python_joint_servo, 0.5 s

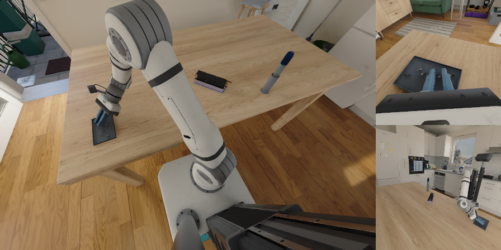R joints -28 32 107 66 65 -135, 430 402 784, -38 73 -56, 88 47 1, 14. Torso joints 278. Base. Camera -13 126 1294, 48 -18 -86, -35 -94 0
arm.servo_j([-0.481, 0.561, 1.874, 1.158, 1.129, -2.354])
arm.gripper.move(0.014)
torso.move(0.278)
base.move(0.000, 0.000, 0.000)

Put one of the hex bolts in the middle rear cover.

arm.servo_j([-0.473, 0.571, 1.872, 1.158, 1.136, -2.376])
